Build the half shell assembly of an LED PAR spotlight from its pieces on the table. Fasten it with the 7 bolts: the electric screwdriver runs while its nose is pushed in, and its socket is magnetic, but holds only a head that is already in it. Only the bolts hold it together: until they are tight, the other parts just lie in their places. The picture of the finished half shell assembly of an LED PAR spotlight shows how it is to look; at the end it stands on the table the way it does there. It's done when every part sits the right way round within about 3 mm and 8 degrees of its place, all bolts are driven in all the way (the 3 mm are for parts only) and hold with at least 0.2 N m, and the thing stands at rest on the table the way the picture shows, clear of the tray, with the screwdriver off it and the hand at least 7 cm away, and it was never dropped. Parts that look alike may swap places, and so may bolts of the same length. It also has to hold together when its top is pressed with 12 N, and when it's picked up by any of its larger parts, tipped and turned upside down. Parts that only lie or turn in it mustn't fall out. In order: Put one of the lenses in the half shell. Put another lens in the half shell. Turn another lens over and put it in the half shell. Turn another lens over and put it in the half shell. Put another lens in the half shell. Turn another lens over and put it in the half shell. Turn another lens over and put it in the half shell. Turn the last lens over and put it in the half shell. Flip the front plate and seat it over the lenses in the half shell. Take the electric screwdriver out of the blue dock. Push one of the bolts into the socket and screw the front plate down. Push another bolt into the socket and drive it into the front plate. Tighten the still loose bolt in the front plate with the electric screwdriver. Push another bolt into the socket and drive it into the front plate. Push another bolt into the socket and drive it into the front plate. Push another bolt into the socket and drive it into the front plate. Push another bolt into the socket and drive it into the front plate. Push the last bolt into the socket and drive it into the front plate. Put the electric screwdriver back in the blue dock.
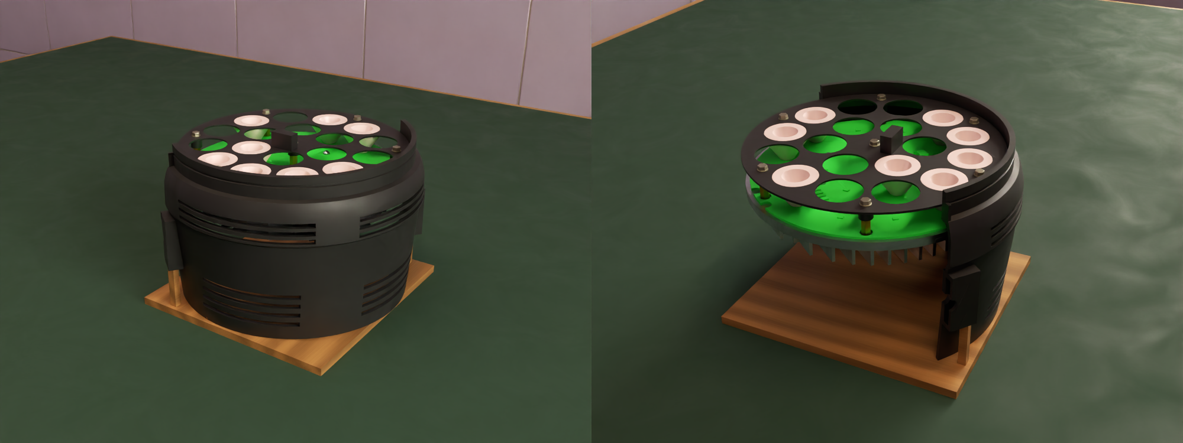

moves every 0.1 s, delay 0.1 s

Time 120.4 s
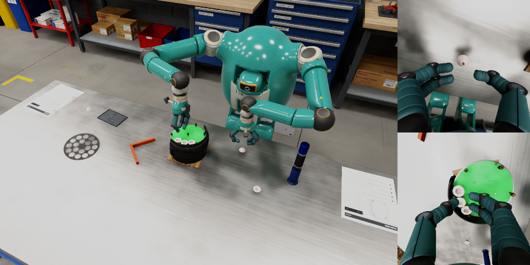C542 R478702488495600492551510586018t500482645i512517647m488517646e443652556 L554736496500600500401500516033t500525629i512475630m488476630e620671461

L501524500
L501520500
L500513500
L499507500
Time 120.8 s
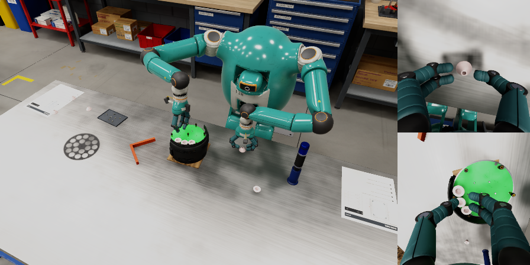C542 R478702488495600492551510586018t500482645i512517647m488517646e443652556 L554746496500600500401500516033t500525629i512475630m488476630e620676463

hold
L500501500
hold
hold
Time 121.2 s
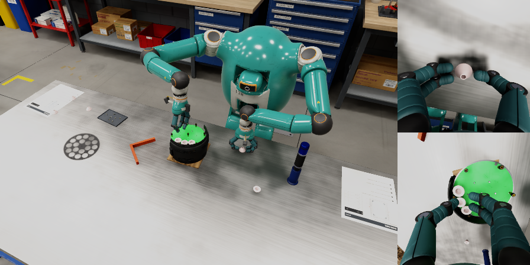C542 R478702488495600492551510586018t500482645i512517647m488517646e443652556 L554747496500600500401500516033t500525629i512475630m488476630e620676463

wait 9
L500501500
L500502499
L500503499
L500503500
hold
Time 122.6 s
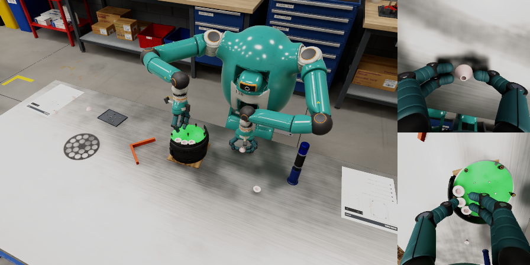C542 R478702488495600492551510586018t500482645i512517647m488517646e443652556 L554748495500600500401500516033t500525629i512475630m488476630e620676463

L500502501
Li500501501
Lm500499501
Lt500500501
hold
Le502506503
Lm500499501
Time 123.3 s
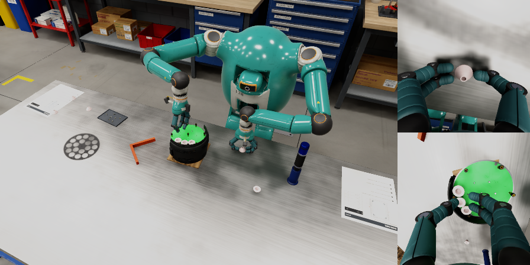C542 R478702488495600492551510586018t500482645i512517647m488517646e443652556 L554748496500600500401500516032t500525629i512476630m488476630e620677463

hold
Lt500497500i500503501m500503501
Lt500495500i500505500m500505500
L500501500
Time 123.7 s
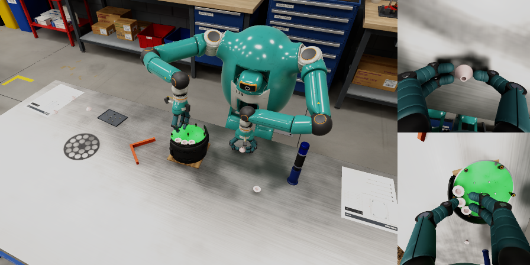C542 R478702488495600492551510586018t500482645i512517647m488517646e443652556 L554748496500600500401500516030t500524629i512477630m488477630e621678464

Lt500497500i500505500m500505500
Lt500498500i500505500m500505500
Lt500503500i500502500m500499500
Lt500500499i500500499m500501499
L500501500t500498498i500501499m500502499
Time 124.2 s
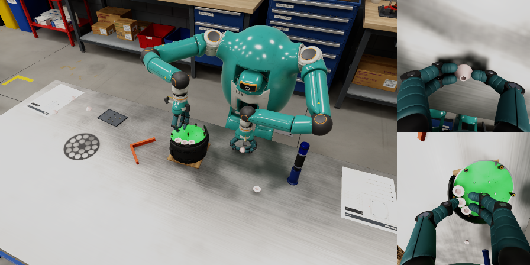C542 R478702488495600492551510586018t500482645i512517647m488517646e443652556 L554748496500600500401500516024t500522629i512482630m488481630e621678464

hold
L500500500t500497499i500502500
Lm500503500
Le501506502
hold
L500500500t500497500i500502500m500503499
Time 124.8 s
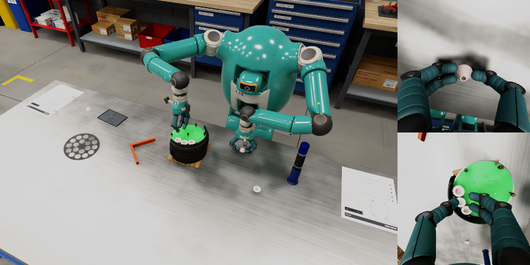C542 R478702488495600492551510586018t500482645i512517647m488517646e443652556 L554748496500600500401500516022t500521629i512482630m488482630e621678464

L500497500
L500494500i500503499
L500495500t500497499m500503499
L500498500
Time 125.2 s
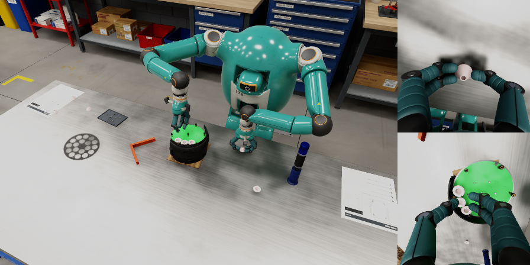C542 R478702488495600492551510586018t500482645i512517647m488517646e443652556 L554746496500600500401500516021t500521629i512483631m488482630e621678464

Lt500496499i500503499m500504499
Lt500495498i500504498
Lm500505498
Lt500494498i500505498
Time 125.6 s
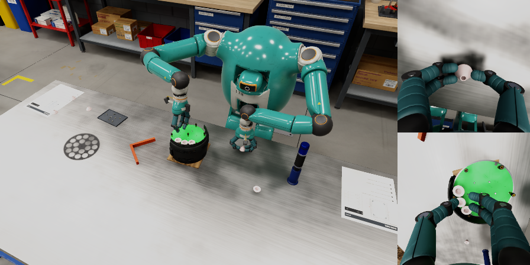C542 R478702488495600492551510586018t500482645i512517647m488517646e443652556 L554746496500600500401500516021t500520630i512483631m488482631e621678464

hold
L500499500
R501496501 L500496500
R503492502499502498500 L500491501t500495497m500506497
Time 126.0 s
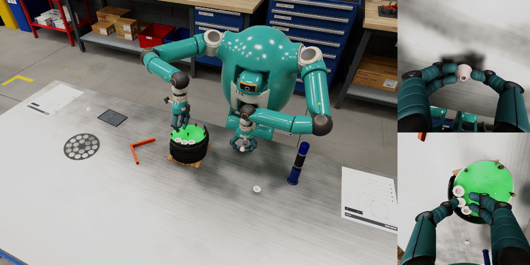C542 R478702488495600492551510586018t500482645i512517647m488517646e443651556 L554746496500600500401500516020t500520630i512483631m488482631e621678464

R507488503498506494500 L498486507504499502500
R512487506496510488500 L496484513509498504500
R519488508494515481500 L494485521515497506500
R524491510494519476500 L491485529520495509500t500495498
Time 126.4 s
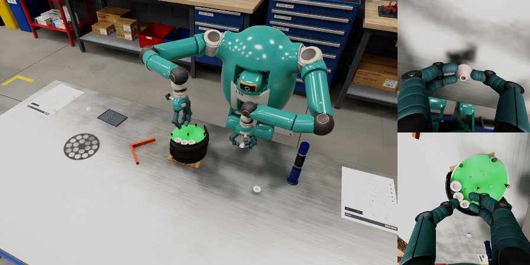C542 R483697490506599487561506579018t500482645i512517647m488517646e440651562 L553740500495600509401494513020t500520629i512483631m488482631e624677463

R526493511495521473500 L489484533524494511500
R527494511496522470500 L488482532525493512500
R528495511499521469500 L488479527525491513500
R528495512501520468500 L488475522525490514500
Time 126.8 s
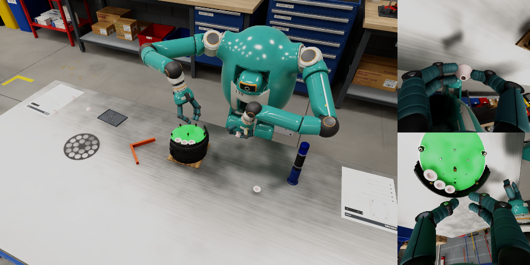C542 R495693494539588474581481556018t500482645i512517647m488517646e437654576 L547732514477589540403476499020t500520629i512483631m488482631e633684466

R529495511503518467500e498508533 L489471515524489514500
R529495511504516467500 L489469509523488514500
R529496511506514466500 L490467502522487515500t500496498m500505498
R529498512508513465500 L492466497522486515500t500497499i500503499m500504499
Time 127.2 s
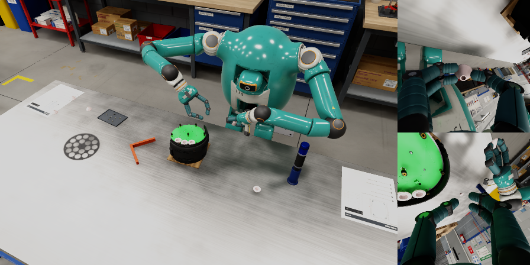C542 R508691499568564464573441533018t500482645i512517647m488517646e437659589 L542719520452563561412461472020t500520630i512483630m488483630e645691473

R529496511509511465500 L495465490521485515500
R530496510510508466500 L498465484520484514500
R529496508510505468500e510539510 L502466477519483514500
R529497507509503472500 L504467472518482514500
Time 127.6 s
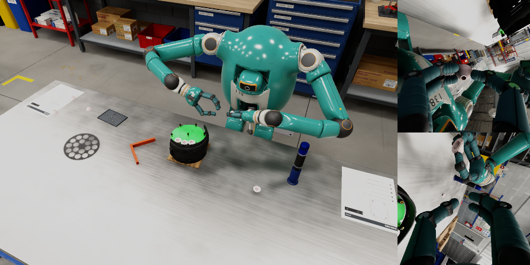C542 R521688503586530459537408512018t500482645i512517647m488517646e440674596 L539703515427531561432457441020t500520630i512484631m488483631e658697481

R527498503507502479500 L506471471517482512500
R523499499504501486500 L507474472514484511500
R516499497502500493500 L506482477510488508500i500502499
R510500497 L504489485507492505500
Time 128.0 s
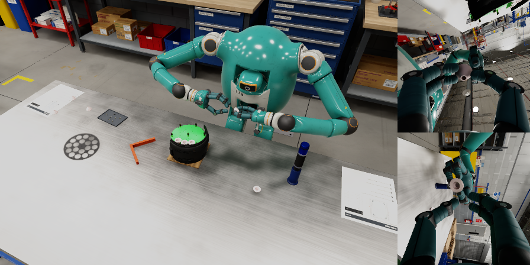C542 R532687504591508459511401503018t500482645i512517647m488517646e444685594 L542690502411506545456463418020t500520630i512484631m488483631e667701491

R505500498 L502494493504496503500
hold
hold
hold
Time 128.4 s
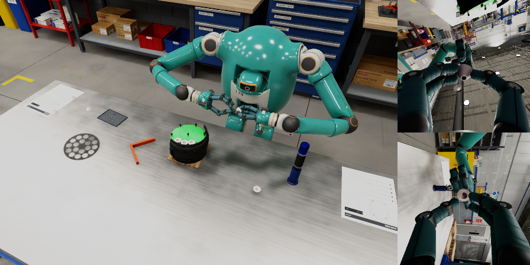C542 R534687504591508459510401503018t500482645i512517647m488517646e444685593 L543688499409500540462466414020t500520630i512484631m488483631e667702493

hold
hold
Lm500503498
hold
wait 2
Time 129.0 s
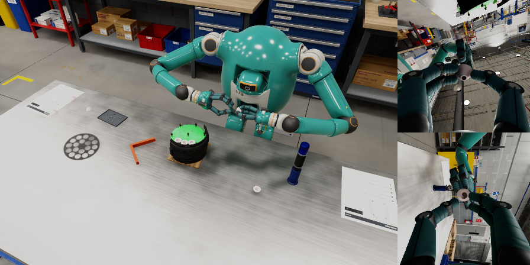C542 R534687504591508459510401503018t500482645i512517647m488517646e444685593 L543688499409500541462466414020t500520630i512484630m488483630e667702493

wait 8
R502500499
R505500498500501500500
R509500496 Lm500503499
R509500496500501500500 Lt500496498
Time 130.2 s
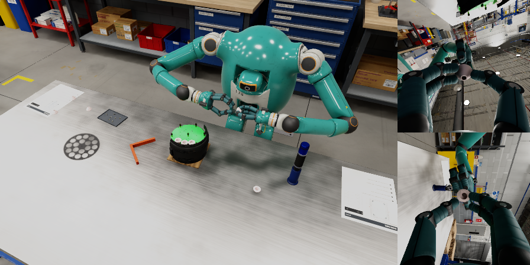C542 R536687503590508458510401503018t500482645i512517647m488517646e444685591 L543688499409500541462466414020t500520630i512484630m488483630e667702493

R507501497
R505501498500501500500
hold
hold
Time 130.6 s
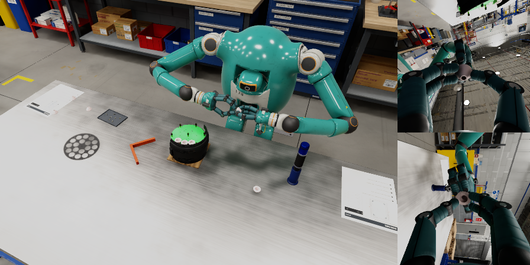C542 R538687502590508457510401503018t500482645i512517647m488517646e444686589 L543688499409500541462466414019t500520630i512484630m488483631e667702493

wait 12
R501500500
R502500499
R502500499
R502500499
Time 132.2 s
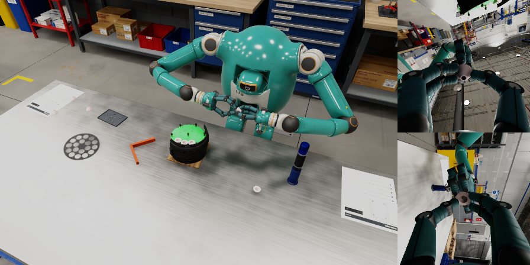C542 R539687501590508457510401503018t500482645i512517647m488517646e444686589 L543688499409500541462466414019t500520630i512484630m488483631e667702493

hold
R502500500
R502500499
hold
